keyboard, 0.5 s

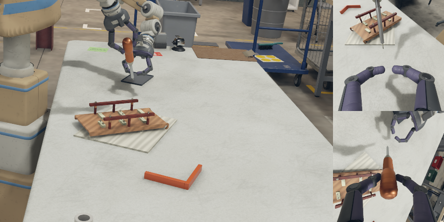R -90 493 1866, 37 87 32, 76 -48 43, 29, tips 0 -23 145, 0 22 145. L -65 648 2039, -20 65 -73, -96 0 26, 13, tips 0 15 130, 0 -15 131. Base. Camera 739, 3 36 93, 100 -9 0

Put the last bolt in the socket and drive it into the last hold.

R> d31 r24 s61 k18 q15 l7 x15 L> a7 r30 w45 i17 l5
